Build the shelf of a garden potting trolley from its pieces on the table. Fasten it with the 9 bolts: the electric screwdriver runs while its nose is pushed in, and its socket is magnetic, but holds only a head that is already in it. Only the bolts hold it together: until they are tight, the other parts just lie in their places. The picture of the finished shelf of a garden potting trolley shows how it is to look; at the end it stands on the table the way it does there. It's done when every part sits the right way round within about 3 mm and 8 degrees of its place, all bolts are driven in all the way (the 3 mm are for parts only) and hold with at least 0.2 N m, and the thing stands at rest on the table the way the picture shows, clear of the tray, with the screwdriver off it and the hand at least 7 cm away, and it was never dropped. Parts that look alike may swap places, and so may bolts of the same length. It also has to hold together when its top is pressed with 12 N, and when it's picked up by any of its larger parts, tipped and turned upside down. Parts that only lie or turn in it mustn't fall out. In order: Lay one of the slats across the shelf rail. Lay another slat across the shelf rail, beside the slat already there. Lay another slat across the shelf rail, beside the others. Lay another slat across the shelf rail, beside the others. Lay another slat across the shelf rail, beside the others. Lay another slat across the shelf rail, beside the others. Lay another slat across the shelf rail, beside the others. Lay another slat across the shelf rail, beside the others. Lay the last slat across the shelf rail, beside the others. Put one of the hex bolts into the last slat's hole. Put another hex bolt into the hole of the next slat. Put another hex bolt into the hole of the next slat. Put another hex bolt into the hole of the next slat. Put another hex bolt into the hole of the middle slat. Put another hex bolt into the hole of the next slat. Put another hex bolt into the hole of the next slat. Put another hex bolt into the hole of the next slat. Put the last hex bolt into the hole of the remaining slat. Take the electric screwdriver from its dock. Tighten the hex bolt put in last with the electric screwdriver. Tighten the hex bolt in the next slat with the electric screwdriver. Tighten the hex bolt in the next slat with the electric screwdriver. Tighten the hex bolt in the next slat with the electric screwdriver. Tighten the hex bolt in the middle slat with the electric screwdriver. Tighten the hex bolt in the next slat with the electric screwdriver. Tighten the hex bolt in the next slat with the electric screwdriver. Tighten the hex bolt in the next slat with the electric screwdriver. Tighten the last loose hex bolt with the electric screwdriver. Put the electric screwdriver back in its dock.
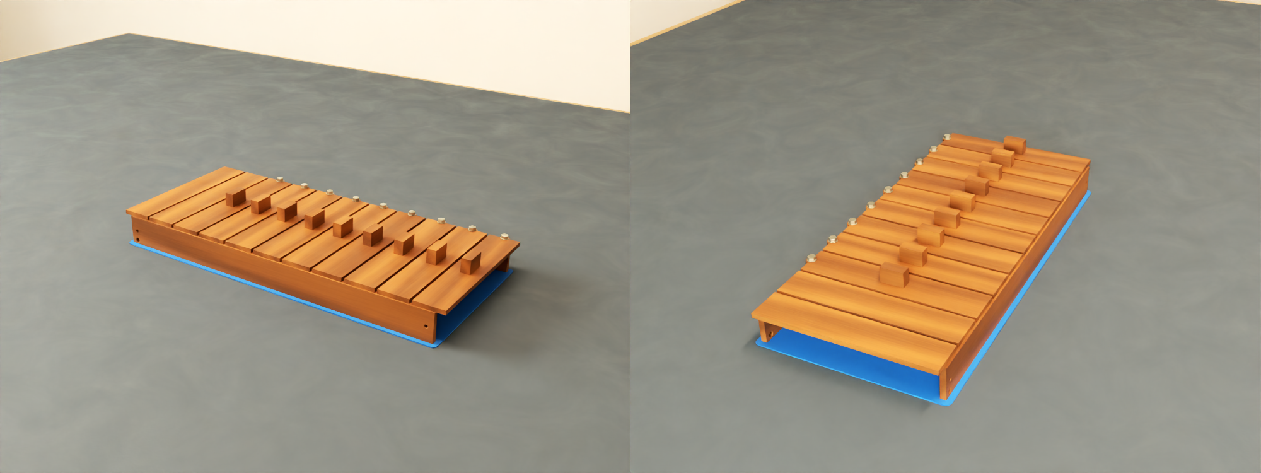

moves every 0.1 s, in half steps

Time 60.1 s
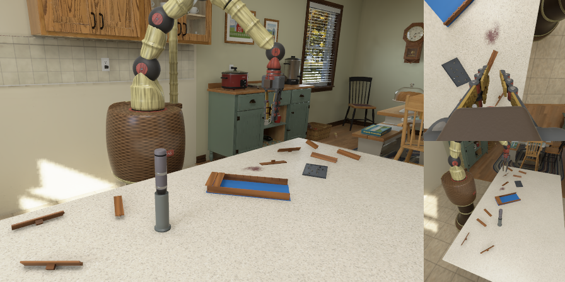C516 R572566583499600499433500574022e490429596

R538554516501560497500
R532550512501554497500
R518540508499544498500
R510530506499532498500
R502516504501518497500
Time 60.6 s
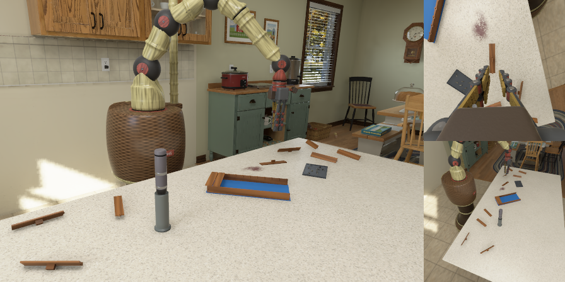C516 R579577586499600499467500594022e501437596

R498504501
hold
R497496499499500498500
hold
R498496501
hold
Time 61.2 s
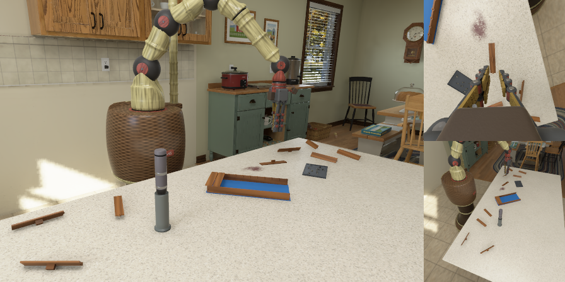C516 R579578586500600500468501595022e501438596

hold
hold
R496502500
R496514500e511524499
R496530500e509542500
R498544501e509558500
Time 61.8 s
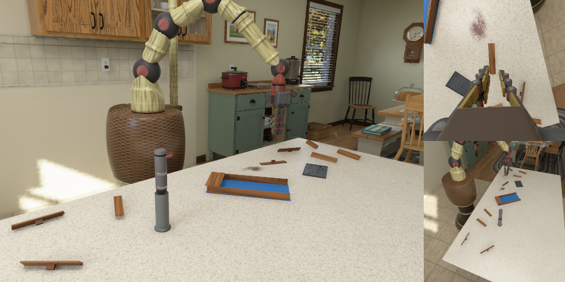C516 R579581586500600500468501595022e501441596

R498552501e507566501
R498558501e507572501
R497564499e506578499
R497566499e509578500
R497562499e509574500
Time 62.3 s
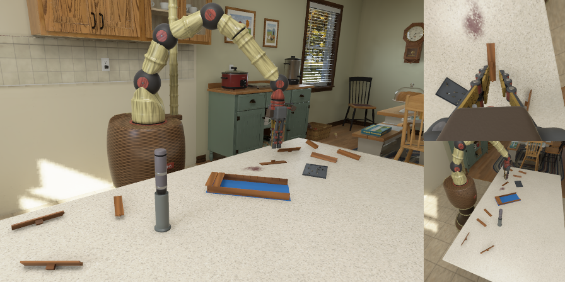C516 R579599586500600500468500595022e501458596

R496556500e507568501
R496546502e506558499
R498532501
R500516500e509528500
hold
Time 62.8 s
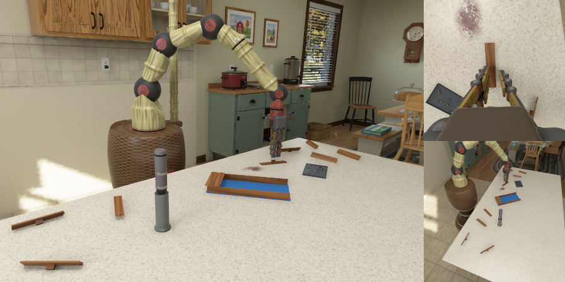C516 R579609586500600499468501595022e501468596

R496500500
hold
hold
hold
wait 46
R496498497
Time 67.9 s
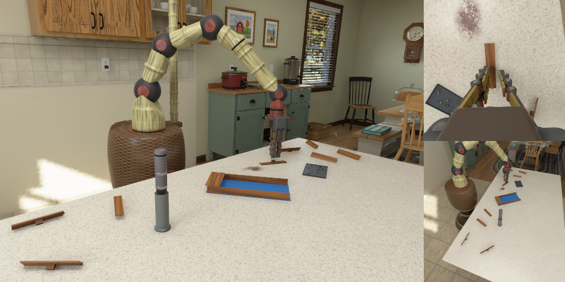C516 R579609586500600499468501595022e501469596

R494508489
R490520482
R492526486
R496526493
R497516499
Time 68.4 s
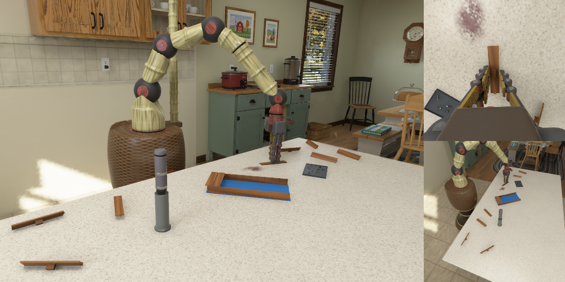C516 R578614583500600500468500595022e503472594

hold
hold
R496494500500500500484
hold
hold
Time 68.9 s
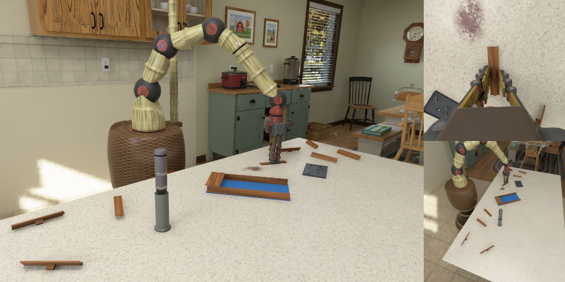C516 R578615583500600500468500595022e503472594

hold
hold
hold
hold
R498496501500498500497
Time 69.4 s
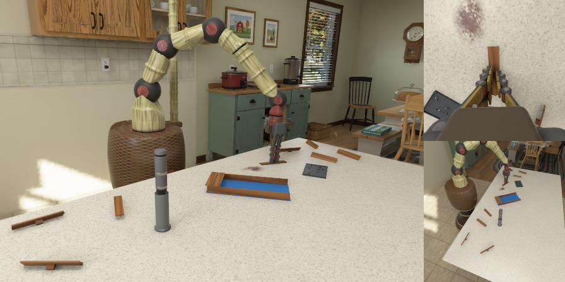C516 R578615583500600500468500595007e503472594

hold
hold
hold
hold
hold
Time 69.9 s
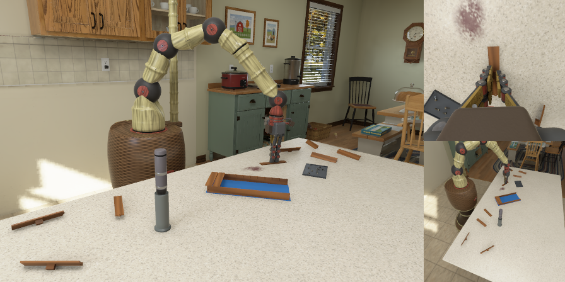C516 R578615583500600500467500595007e503472594

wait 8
R497492499
R497482499
R495464496500496500500
R485442485500482500500
R469430467500468500500
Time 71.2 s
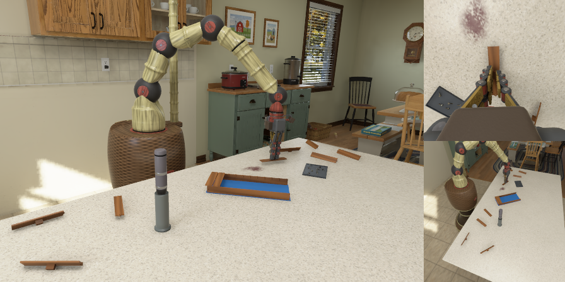C516 R577609582500600499463500593007e500469594

R448436442500462500500
R431452423500462500500
R425470416500462500500
R424482414500462500500
R423492412499464503500
